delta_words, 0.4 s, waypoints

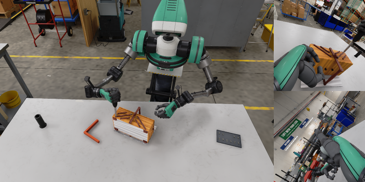R -82 688 743, 94 -19 28, 27 -9 -96, 0, tips 67 95 79, 21 34 73, 5 30 63, -11 30 61, -28 40 71. L 104 885 748, -85 46 23, 29 5 96, 4, tips 17 -33 106, 18 -61 107, 7 -44 74, -10 -41 66, -22 -39 60. Base. Camera 1053, -1 69 73, 100 1 0

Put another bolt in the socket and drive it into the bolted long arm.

R left 1 down 4 near 1 tipaway 0t497500501i501501494m500503495r500502496l500501498 L near 1 close 1t500500500i500500500m500500499r500500500l500500500 B500500500
